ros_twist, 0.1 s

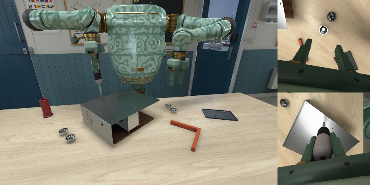R 358 -228 254, 2 3 -100, -100 5 -2, 30. L 369 158 176, -4 -2 -100, -47 88 0, 54. Base. Camera 981 -118 364, -93 12 -35, 14 99 -1

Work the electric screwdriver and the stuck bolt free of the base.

right_twist: {linear: {x: 0.010, y: -0.006, z: 0.000}, angular: {x: 0.00, y: 0.00, z: 0.36}}
right_gripper: {position: 0.020}
left_twist: {linear: {x: 0.000, y: 0.000, z: 0.000}, angular: {x: 0.00, y: 0.00, z: 0.00}}
left_gripper: {position: 0.054}
cmd_vel: {linear: {x: 0.000, y: 0.000}, angular: {z: 0.00}}
